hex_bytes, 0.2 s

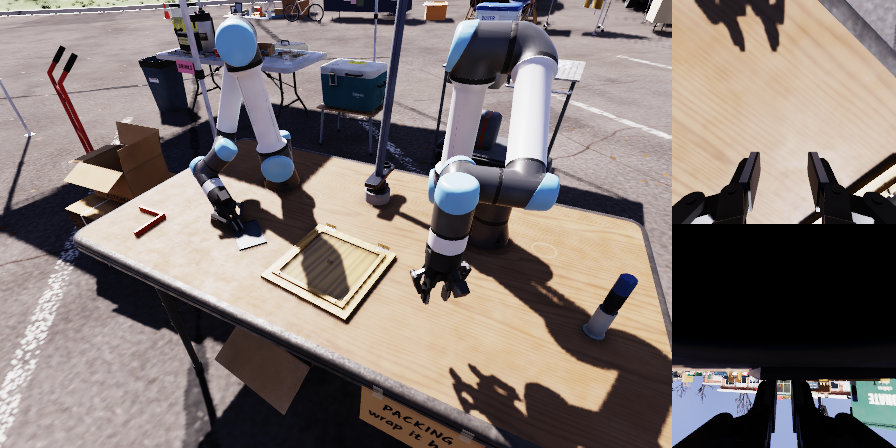R -374 748 1005, 55 50 -67, 77 0 64, 12. L 214 622 554, 0 100 0, -98 0 -19, 40. Camera 773, -2 60 80, 100 3 0

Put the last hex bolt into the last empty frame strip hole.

8058008027F37FC7F9EDB800800800800800800881
